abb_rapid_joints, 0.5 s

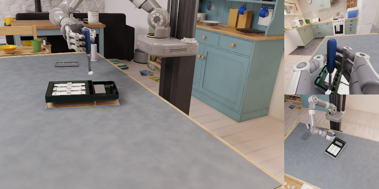R joints 35 46 42 103 21 84 -54, 538 226 259, -25 93 -26, 96 21 -18, 21, tips 0 -24 176, 30 20 178, 0 20 178, -30 20 177. Torso joints 704. Base. Camera 809 1403 490, -40 -84 -37, -91 41 5
MoveAbsJ [34.9,46.0,41.7,102.9,21.5,84.1,-54.0], vmax, fine, tool0;
g_MoveTo 20.8;
Set_thumb [0.0,-24.4,175.8];
Set_index [30.3,19.6,177.9];
Set_middle [0.0,19.7,177.9];
Set_ring [-30.3,20.3,177.4];
Set_torso [704.2];
Set_base [0.0,0.0,0.0];

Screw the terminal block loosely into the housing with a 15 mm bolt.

MoveAbsJ [25.4,47.3,43.8,102.3,23.8,79.7,-50.9], vmax, fine, tool0;
g_MoveTo 5.8;
Set_thumb [0.0,-3.7,167.9];
Set_index [30.3,8.7,174.0];
Set_middle [0.0,6.8,173.0];
Set_ring [-30.3,10.9,174.1];
